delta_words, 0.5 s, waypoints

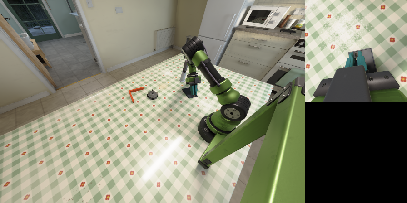R 318 523 585, 14 82 -55, -97 0 -25, 13. Camera 547, 0 73 69, 100 0 0

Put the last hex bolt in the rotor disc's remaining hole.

R left 8 up 36 near 2 ccw 7 tipleft 5 close 13
